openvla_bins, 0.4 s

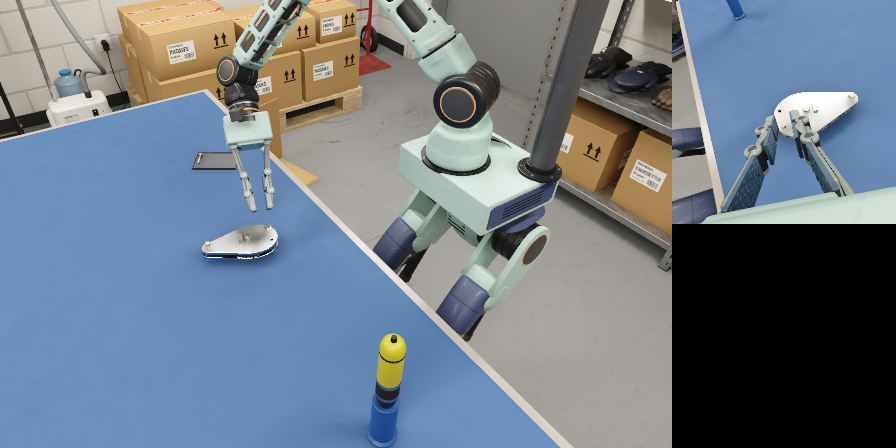R -159 -49 1085, 19 98 -8, -96 17 -22, 21. Camera 752, 1 -77 -64

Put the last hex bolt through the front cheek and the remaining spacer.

106 102 145 158 194 185 38
